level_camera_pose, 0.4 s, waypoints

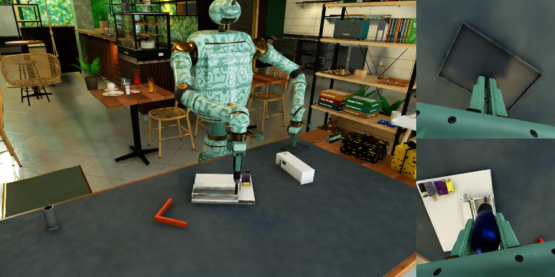R 117 575 1071, 0 100 0, 3 0 -100, 35. L 511 723 1616, 0 100 1, -54 1 -84, 6. Base. Camera 1505, 0 39 92, 100 0 0
R529644518500600500503500400035 L628681654500600501446501416006 B500500500

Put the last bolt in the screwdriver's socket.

R529645518500600500503500400024 L629682652500600501448501415013
